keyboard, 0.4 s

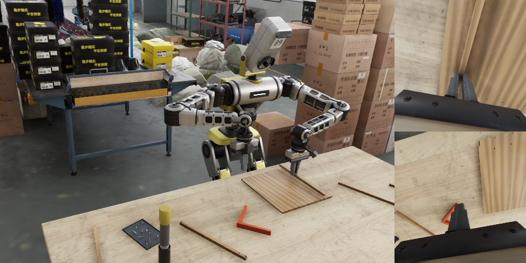R 230 746 1378, 7 99 -13, 88 0 48, 0. L 504 860 1562, 0 100 1, -87 0 -49, 10. Base. Camera 897, 2 39 92, 100 -5 0

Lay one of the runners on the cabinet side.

L> d1 f2 s1 x10
